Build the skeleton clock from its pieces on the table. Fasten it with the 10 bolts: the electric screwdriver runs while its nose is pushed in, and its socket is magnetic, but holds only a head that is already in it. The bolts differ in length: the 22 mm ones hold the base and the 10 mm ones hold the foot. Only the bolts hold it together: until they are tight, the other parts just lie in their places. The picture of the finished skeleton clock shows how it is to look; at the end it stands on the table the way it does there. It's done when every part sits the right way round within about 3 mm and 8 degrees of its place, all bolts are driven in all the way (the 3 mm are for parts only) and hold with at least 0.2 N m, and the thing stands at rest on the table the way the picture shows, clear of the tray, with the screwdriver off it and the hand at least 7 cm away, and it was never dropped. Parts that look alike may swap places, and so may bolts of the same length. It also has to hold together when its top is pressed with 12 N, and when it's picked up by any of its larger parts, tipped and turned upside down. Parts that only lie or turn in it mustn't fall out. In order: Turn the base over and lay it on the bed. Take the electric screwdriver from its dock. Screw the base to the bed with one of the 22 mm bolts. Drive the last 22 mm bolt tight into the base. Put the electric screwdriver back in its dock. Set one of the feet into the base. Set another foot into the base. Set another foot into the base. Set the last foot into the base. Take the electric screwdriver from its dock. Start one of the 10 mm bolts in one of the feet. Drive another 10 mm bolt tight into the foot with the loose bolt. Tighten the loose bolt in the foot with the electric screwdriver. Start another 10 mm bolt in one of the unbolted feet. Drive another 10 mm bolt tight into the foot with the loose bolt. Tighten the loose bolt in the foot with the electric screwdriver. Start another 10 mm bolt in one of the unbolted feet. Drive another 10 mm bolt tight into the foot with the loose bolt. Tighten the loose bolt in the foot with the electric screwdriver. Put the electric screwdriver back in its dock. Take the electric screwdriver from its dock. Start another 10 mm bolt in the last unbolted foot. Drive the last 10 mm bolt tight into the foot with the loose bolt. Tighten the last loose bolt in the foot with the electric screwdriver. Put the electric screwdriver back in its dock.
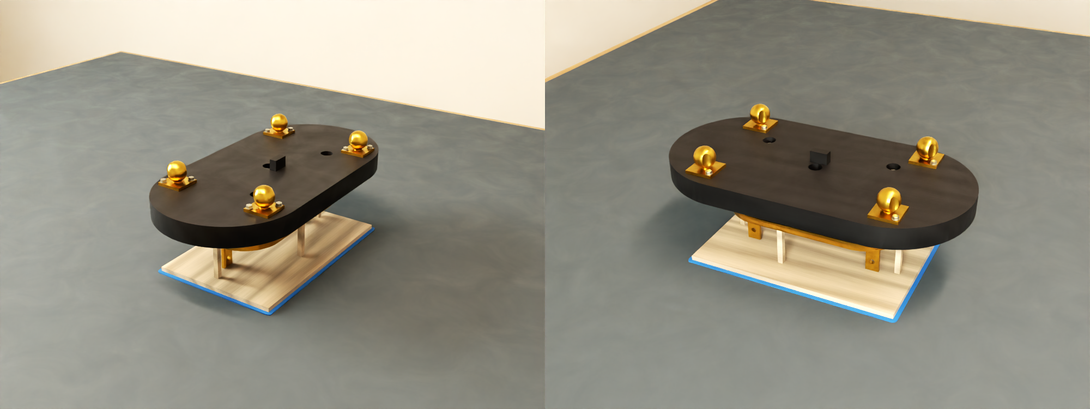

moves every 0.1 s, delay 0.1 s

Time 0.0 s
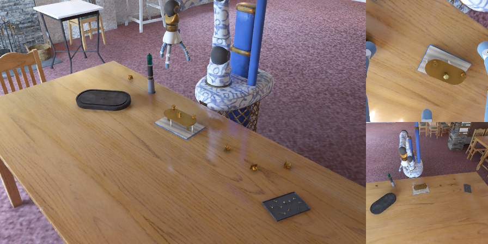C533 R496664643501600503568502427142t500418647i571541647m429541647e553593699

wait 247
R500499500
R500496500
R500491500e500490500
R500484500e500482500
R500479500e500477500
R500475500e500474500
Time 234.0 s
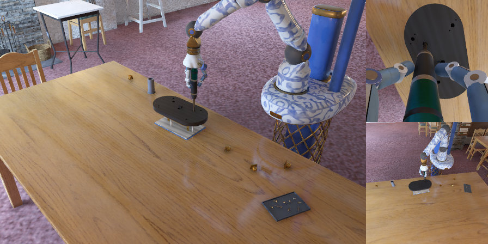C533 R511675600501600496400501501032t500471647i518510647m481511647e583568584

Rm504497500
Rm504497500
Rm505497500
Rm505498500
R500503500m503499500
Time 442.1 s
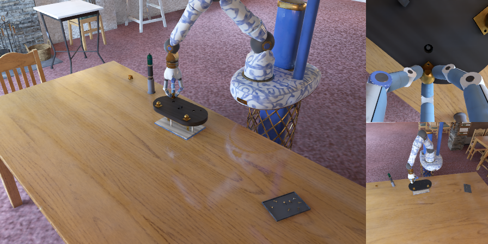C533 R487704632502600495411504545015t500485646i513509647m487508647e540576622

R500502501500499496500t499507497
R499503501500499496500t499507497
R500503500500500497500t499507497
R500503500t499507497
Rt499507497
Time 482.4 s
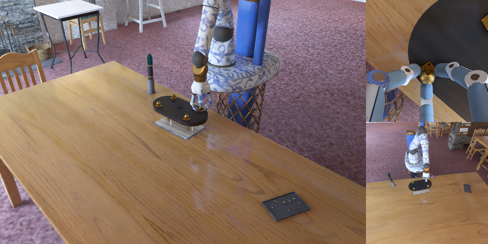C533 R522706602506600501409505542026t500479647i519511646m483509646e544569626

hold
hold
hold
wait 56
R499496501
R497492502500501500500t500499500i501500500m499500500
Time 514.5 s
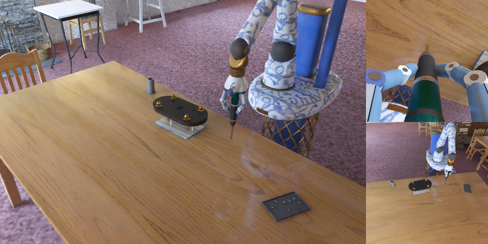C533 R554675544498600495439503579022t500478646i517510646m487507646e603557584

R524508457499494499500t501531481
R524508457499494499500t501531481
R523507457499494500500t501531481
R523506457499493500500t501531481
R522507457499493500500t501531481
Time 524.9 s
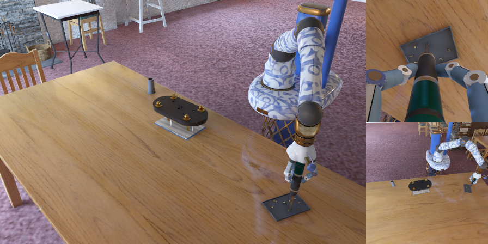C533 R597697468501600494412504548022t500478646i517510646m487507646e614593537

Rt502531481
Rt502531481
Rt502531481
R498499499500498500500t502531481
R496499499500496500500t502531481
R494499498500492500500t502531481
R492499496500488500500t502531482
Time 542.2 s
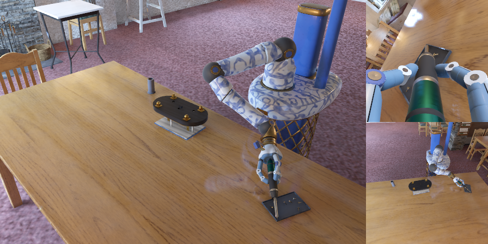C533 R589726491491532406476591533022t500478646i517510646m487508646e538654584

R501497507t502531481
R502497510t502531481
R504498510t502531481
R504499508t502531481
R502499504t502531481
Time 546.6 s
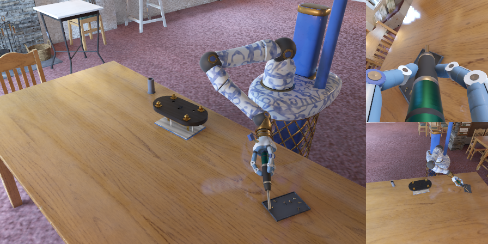C533 R581720496491536407475589537022t500478646i517510646m487507646e534641590

R459481502508500501500t502530482
R458481503508500501500t502530482
R458482504508499501500t502530482i465475467
R458482505508499501500t502530482
R460482506509500500500t502530482e510461509
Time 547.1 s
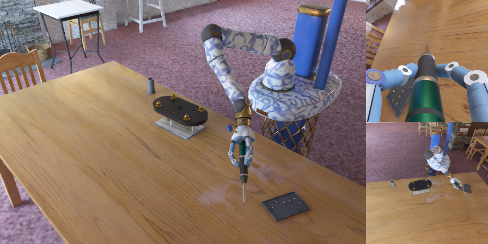C533 R558710498492551414474582551022t500478646i517510646m487507646e536615599

R461482506509500500500t502530482
R462483507508499501500t502530482
R462481509509499501500t502530482
R463480511509499501500t502530482
R465480512509500501500t502530482
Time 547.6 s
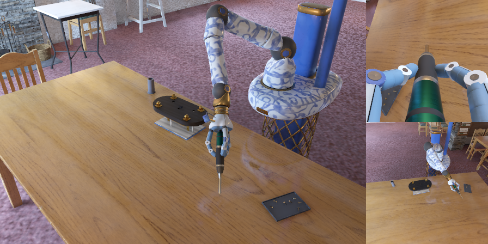C533 R536700503493565424472572564022t500478646i517510646m487507646e542597604

R467481513510499501500t502530482
R469482515510499501500t502530482
R471483517509499501500t502530482
R474483520509499501500t502530482
R477483523510499501500t502530482e510488502
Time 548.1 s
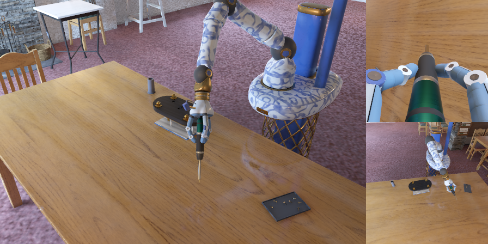C533 R518690513494577437470559575022t500478646i517510646m487507646e549586605

R480484524510499501500t502530482
R483485525510499501500t502530482
R487486527509499501500t502530482
R490486528509499500500t502530482
R492487530509499500500t502530482
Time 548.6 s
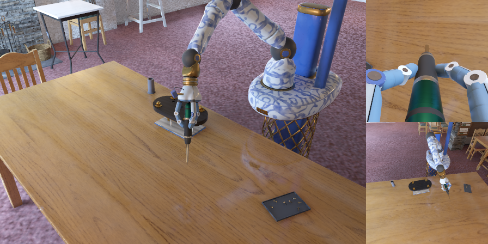C533 R508681527494587452468544584022t500478646i517510646m487507646e554579607

R494489530509499500500t502530482
R496489531509499500500t502530482
R498489532508498500500t502530483e510491508
R499490533508498500500t502530483
R499489534508499500500t502530483
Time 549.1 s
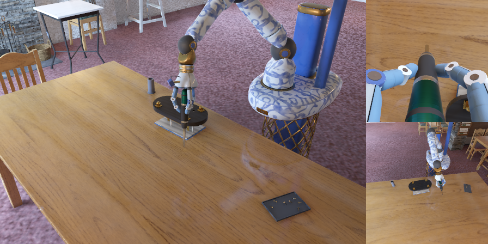C533 R505674545495594467466530589022t500478646i517510646m487507646e560574610

R501489534508499500500t502530483
R501490534508499500500t502530482
R501491534508499500500t502530482
R502491533508499499500t502530482e510493507
R503493533508498499500t502530483
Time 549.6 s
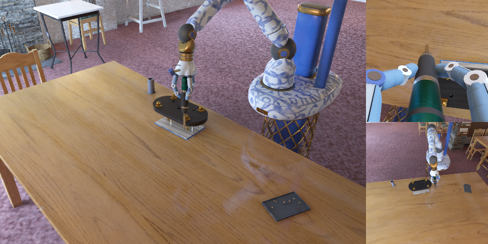C533 R505668565495598481464516592022t500478646i517510646m487507646e568568613

R504494532508498500500t502530482
R504497527506499500500t502530482
R503500521505500499500t502530482
R501502513t502530482
R500503505502499500500t502530482
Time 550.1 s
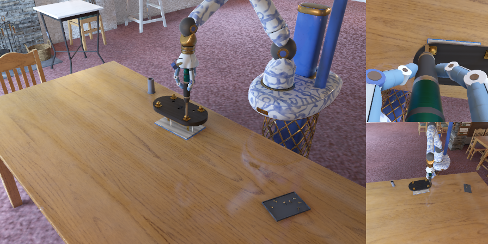C533 R507666581497600493462505592022t500478646i517510646m487507646e573565616

R500501502t502530483
Rt502530483
Rt502530482
Rt502530482
Rt502530482
Rt502530482m529484478
Rt502530482
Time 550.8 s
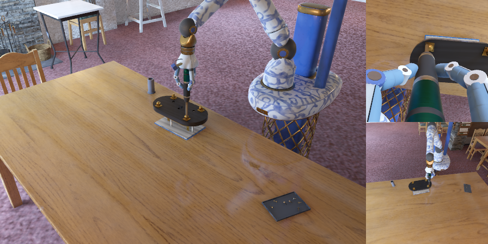C533 R507666583497600495461504592022t500478646i517510646m487507646e572565616

Rt502530483
Rt502530483i465476467
Rt502530483
Rt502530482
Rt502530482
Rt502530483
Rt502530483
Rt502530483
Rt502530483
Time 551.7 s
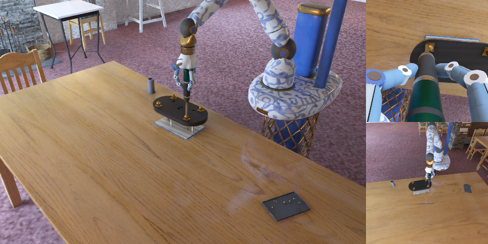C533 R507666583497600495461504592022t500478646i517509646m487508646e572565616

Rt502530483
Rt502530483
Rt502530483
Rt502530483
Rt502530483
Rt502530483
Rt502530483
Rt502530483
Rt502530483
Rt502530483
Rt502530483
Rt502530483
Rt502530483
Rt502530483
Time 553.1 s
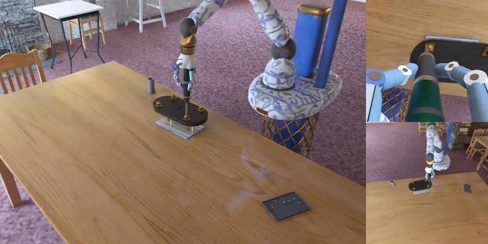C533 R507666583497600495461504592022t500478646i517509646m487508646e572565616

R500500500t502530483
R500501500t502530483
R501502500t502530483
R501504500t502530483
R501505500t502530483
R501504500t502530483
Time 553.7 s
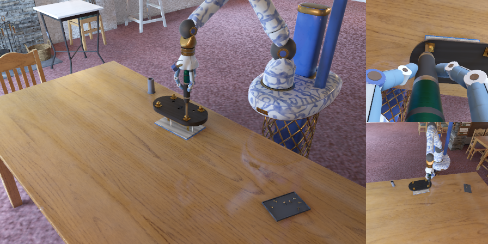C533 R507668583497600495461504592022t500478646i517509646m487508646e572565615

R501504500t502530483
R500503500t502530483
R500502500t502530483
R500501500t502530483
R500500500t502530483
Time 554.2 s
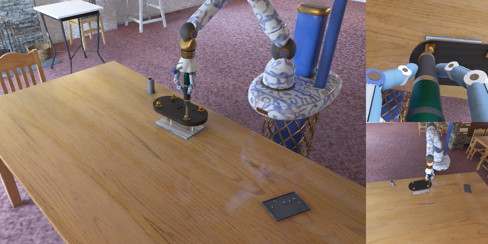C533 R507671583497600495461504592022t500478646i517509646m487508646e571566615

R500500500t502530483
Rt502530483
Rt502530483m529483477
Rt502530483
Rt502530483i464476467
Rt502530483
Rt502530483
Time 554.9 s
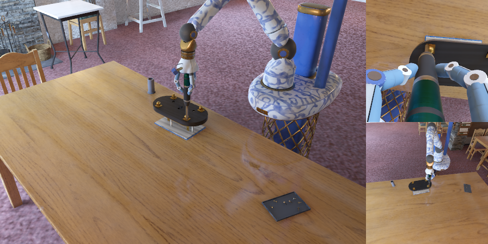C533 R507671582497600495461504592022t500478646i517510646m487507646e570566615

Rt502530483
Rt502530483
Rt502530483
Rt502530483
Rt502530483
Rt502530483
Rt502530483
Rt502530483
Rt502530483
Rt502530483
Rt502530483
Rt502530483
Rt502530483
Rt502530483
Rt502530483
Rt502530483
Rt502530483
Rt502530483
Rt502530483
Rt502530483
Rt502530483
Rt502530483
Rt502530483
Rt502530483
Rt502530483
Rt502529483
R500499501t502529483
Rt502530483i464476466
R500500500t502530483
R500502500t502529483
R500503500t502529483
R500502500t502529483i464477467
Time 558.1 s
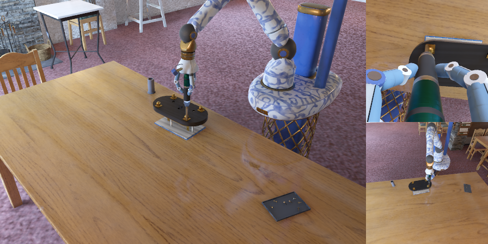C533 R507672583497600495461504592022t500478646i517510645m487507646e570566615

R500503500t502529483i465477467
R500505500t502529483
R500505500t502529483
Rt502529484
R500503499t502529484
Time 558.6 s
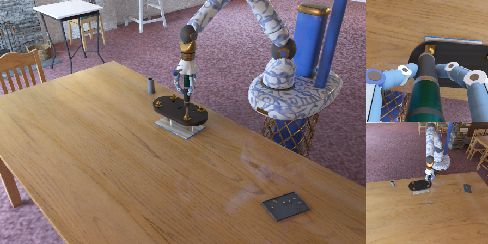C533 R507673583497600495461504592022t500478646i517510645m487507646e569567615

Rt502529484
Rt502529483m530484477
R501503500t502529483
R501503501t502529483i465476468
R500503502t502529483
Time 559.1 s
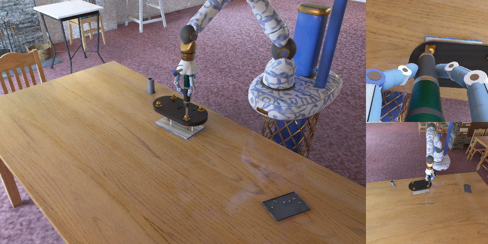C533 R507673583497600495462504592022t500478646i517510645m487507646e569567615

Rt502529484
R499502501t502528484
R498502500t502529484i465477468
Rt502529484
Rt502529484
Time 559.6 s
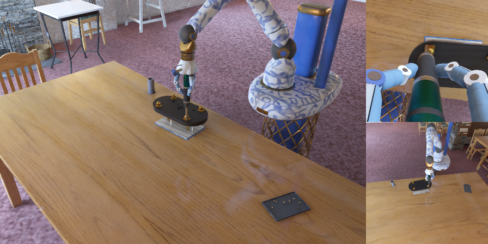C533 R507673583497600494461504592022t500478646i517510645m487507646e569567615

R500502500t502529484
R501502500t502529484
Rt502529484
Rt502529484
Rt502529484
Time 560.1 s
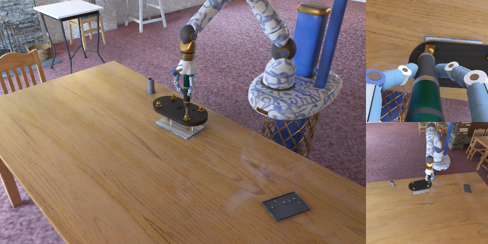C533 R507673583497600494461504592022t500478646i517510645m487507646e569567615

Rt502529484
Rt502529484
Rt502529484
R500501500t502529484
R500499500t502529484
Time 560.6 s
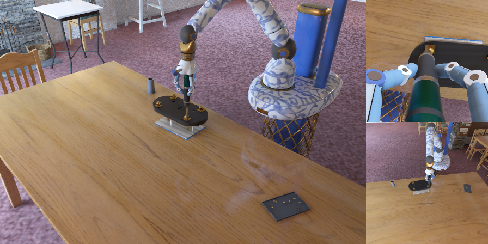C533 R507673583497600494461504592022t500478646i517510645m487507646e569567615

R500496500t502529483
R500493501t502529483e502499504
R501488500t502530483m530484476
R504486499t502529483
R505488496t502529483
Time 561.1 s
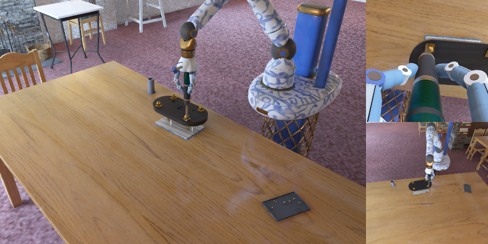C533 R507669583497600495462504592022t500478646i517510645m487507646e571566616

R505491496t502529483
R503493497t502529483
Rt502529483
Rt502529483
Rt502529483
Rt502529483
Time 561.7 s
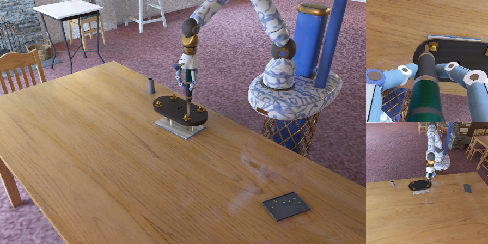C533 R509666581497600495461504592022t500478646i517510645m487507646e574564615

Rt502529483
Rt502529483
Rt502529483
Rt502529483
Rt502529483
Rt502529483
Rt502529483
Rt502529483
Rt502529483
Rt502529483
Rt502529483
Rt502529483
Rt502529483
Rt502529483
Rt502529483
Rt502529483
Rt502529483
Rt502529483
Rt502529483
Rt502529483m530483476
Rt502529483
Rt502529483
Rt502529483
Rt502529483
Rt502529483
Rt502529483
Rt502529483
Rt502529483
Rt502529483
Rt502529483
Rt502529483
Rt502529483
Rt502529483
Rt502529483
Rt502529483
Rt502529483
Rt502529483
Rt502529483
Rt502529483
Rt502529483
Rt502529483
Rt502529483
Rt502529483
Rt502529483
Rt502529483
Rt502529483
Rt502529483
Rt502529483
Rt502529483
Rt502529483
Rt502529483
Rt502529483
Rt502529483
Rt502529483
Rt502529483
R501499499t502529483
R502497498500499500500t502529483
R504496495500496500500t502529483i465476468m531484475
R509497488500490500500t502529483
R515499480500484501500t502529483
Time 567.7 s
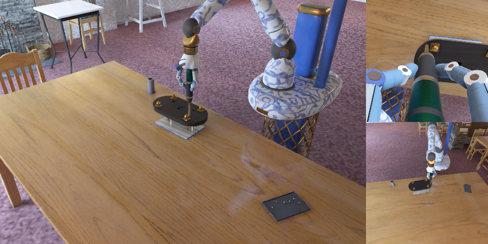C533 R510665579497600495457504590022t500478646i517510645m487507646e574564615

R522502471500478501500t502529483
R526505466501473500500t502529483
R526508463501471500500t502529483e493504491
R525509462500471500500t502529483
R526508462500470500500t502529483
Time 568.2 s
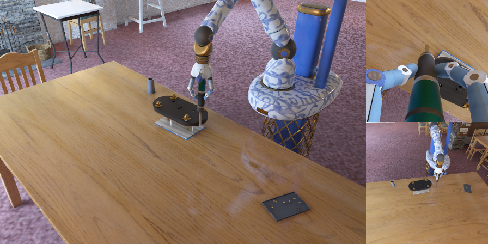C533 R520669560499600495420502561022t500478646i517509645m487508646e574564610

R527507461500470500500t502529483
R526508462500470500500t502529483e486510485
R525509462500470500500t502529483
R525509462500470500500t502529483
R527509463500470500500t502529483m530483475
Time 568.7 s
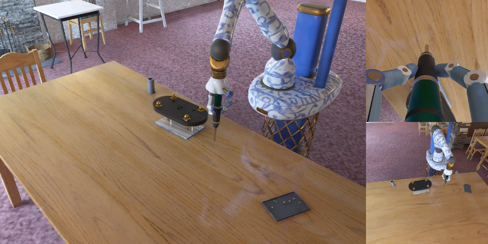C533 R534674535501600496400501506022t500478646i517509645m487508646e567568601

R527508464500471500500t502529483e487515478
R527507463500471500500t502529483
R526507464500470499500t502529484i465477469
R526507464500470499500t502529484
R525508464500470500500t502529483
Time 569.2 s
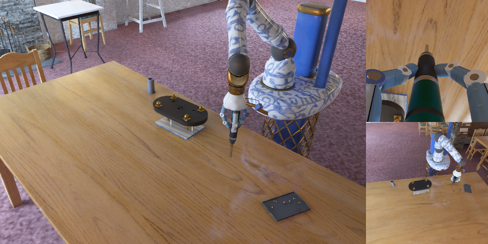C533 R550679511503600499413502450022t500478646i517509645m487507646e561577588

R526509463499470500500t502529483e494523470
R527509464499470499500t502529483
R527508464500470499500t502529483
R527508464500471500500t502529483
R527509464499471500500t502529483
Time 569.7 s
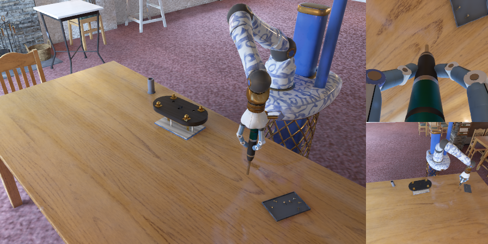C533 R567685488504600502455504411022t500478646i517509645m487507646e559590570

R527510465499470499500t502529483e508527468
R527510464500470499500t502529483
R526509464500471499500t502529483
R526509466499472500500t502529483i465477468
R522508471499476500500t502529483
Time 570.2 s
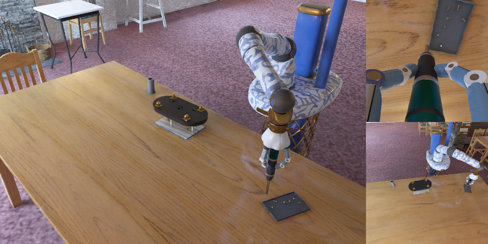C533 R585691468504600505511505401022t500478646i517509645m487507646e565604550

R517507478499481499500t502529483
R510506486499488500500t502529483
R505504492499494500500t502529483
Rt502529483
R500499500t502529483
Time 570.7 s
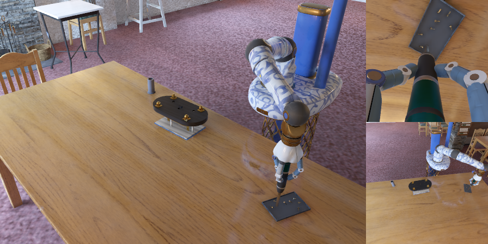C533 R593695459504600506536504407022t500478646i517509645m487507646e573613540

Rt502529483
Rt502529483
Rt502529483
Rt502529483
Rt502529483
Rt502529483
Rt502529484i465477469
Rt502529484
Rt502529483
Rt502529483i465477468
Rt502529483
Rt502529483
Rt502529484i465477469
Rt502529484
Rt502529484
Rt502529483
Rt502529483i465477468
Rt502529483
Rt502529484
Rt502529484i465477469
Rt502529484
Rt502529484
Rt502529483
Rt502529483i465477468
Rt502529483
Rt502529484
Rt502529484i465477469
R499499500t502529484
R496499501t502529484
R494500502t502529484e495503502
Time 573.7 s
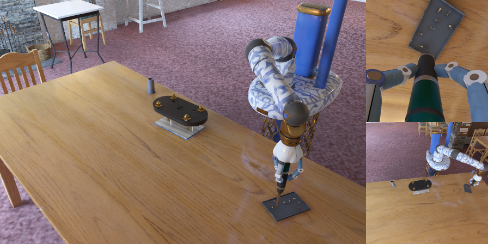C533 R592695459504600505536504407022t500478646i517509645m487507646e573613541

R493500503t502529484
R494501503t502529483
R497502502t502529483
R499503501t502529484
R500502500t502529484
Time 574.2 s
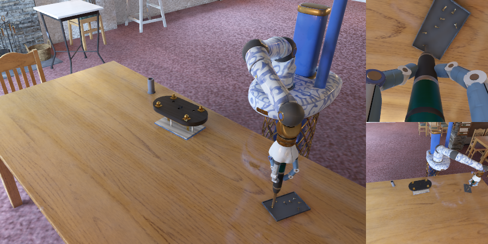C533 R590696461504600505536504407022t500478646i517509645m487507646e571614542

R500501500t502529484
R500501500t502529483
Rt502529483
Rt502529484
Rt502529484
Rt502529484
Rt502529484
Rt502529484
Rt502529484
R500499500500498500500t502529484
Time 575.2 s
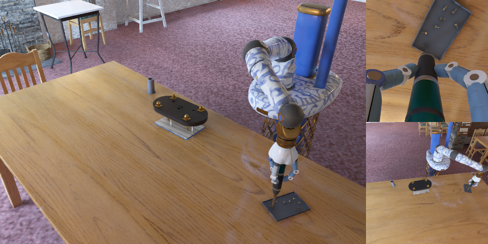C533 R589697460504600505536504407022t500478646i517509645m487507646e571615542

R501499499500493500500t502529483
R502499497500485500500t502529483
R503500494500477500500t502529484
R505500493500470500500t502529484
R506500492499466500500t502529484
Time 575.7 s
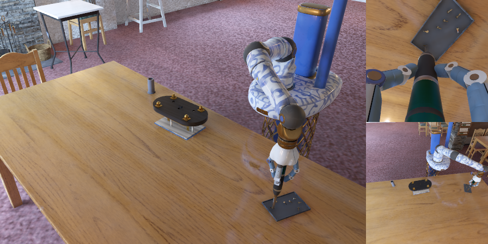C533 R591697460502600506556504417022t500478646i517509645m487507646e572616540

R506500492499465500500t502529484e505510494
R506500492500464500500t502529483
R506500492500464500500t502529483
R506500492499465500500t502529483
R506500493499466500500t502529483
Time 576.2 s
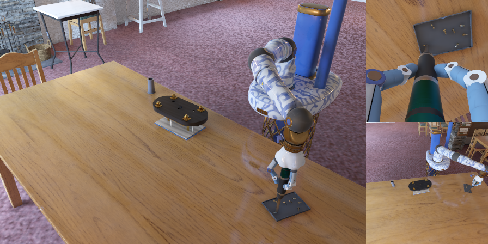C533 R596697459498600506595503470022t500478646i517509645m487507646e577621537

R505500493500467500500t502529483
R504500494500472500500t502529483
R503500496499480500500t502529484e501505498
R501500498499488500500t502529484
R500500499t502529484
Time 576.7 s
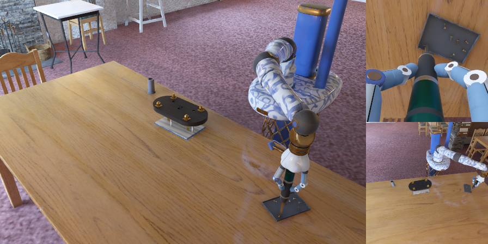C533 R598697458496600504597503525022t500478646i517509645m487507646e580623534

Rt502529484
Rt502529483
Rt502529483i465478470
Rt502529483
Rt502529484
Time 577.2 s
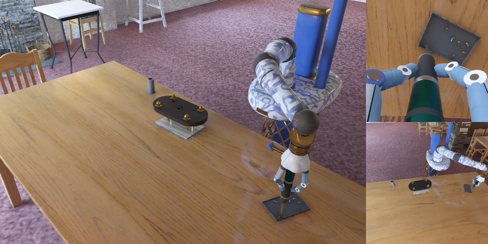C533 R598697458495600504596503529022t500478646i517509645m487507646e580624534

Rt502529483i465477469
Rt502529483
Rt502529483
Rt502529484i465478470
Rt502529483
Rt502529483
Rt502529483i465477469
Rt502529483
Rt502529483
Rt502529484
Rt502529483i465478470
Rt502529483
Rt502529483
Rt502529483i465477469
Rt502529483
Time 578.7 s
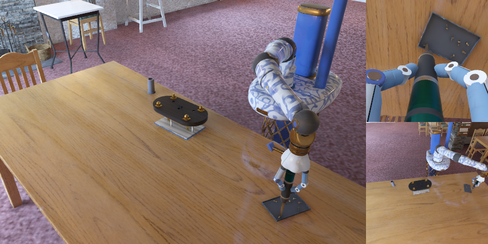C533 R598697458495600504596503529022t500478646i517509645m487507646e580624534

Rt502529483
Rt502529484
Rt502529484
Rt502530483
Rt502530483
Rt502530483
Rt502529483i465478470
Rt502529483
Rt502529483
Rt502529483i465477469
R500500499t502529483
R500500498t502530483
